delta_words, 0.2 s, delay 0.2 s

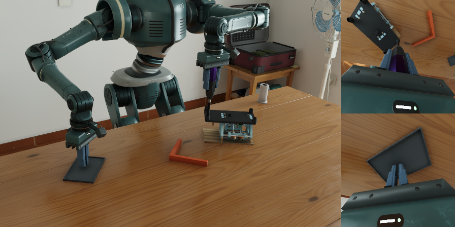R -253 663 1090, 0 100 1, -37 0 -93, 6. L 162 463 1312, -1 100 0, -82 0 -57, 32. Base. Camera 688, 2 40 91, 100 -4 0

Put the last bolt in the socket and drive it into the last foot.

R right 2 down 8 away 2 ccw 3 close 6 L right 0 tipaway 0 close 32 B500500500
